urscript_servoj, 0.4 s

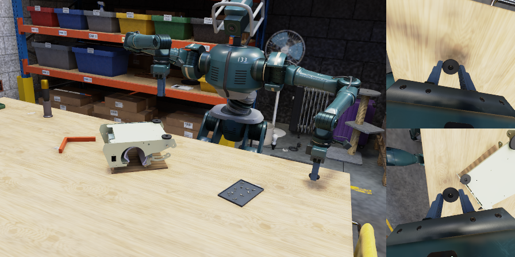R joints 115 49 -98 110 -71 95 -46, 411 -200 243, -1 0 -100, 96 28 -1, 38. L joints 83 75 -96 90 -92 77 103, 433 466 38, -1 0 -100, 100 -4 -1, 38. Torso joints 316. Base. Camera 1584 458 579, -86 -37 -35, -41 91 6
servoj([1.9984, 0.8596, -1.7037, 1.9230, -1.2387, 1.6558, -0.7971]) # right
rq_move(167) # right
servoj([1.4418, 1.3109, -1.6778, 1.5737, -1.6076, 1.3401, 1.8022]) # left
rq_move(166) # left
set_torso([0.316])
set_base([0.000, 0.000, 0.0000])

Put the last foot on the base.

rq_move(254) # right
servoj([1.4616, 1.3173, -1.6612, 1.5819, -1.6019, 1.3765, 1.8030]) # left
rq_move(253) # left
set_base([0.000, 0.000, -0.0001])
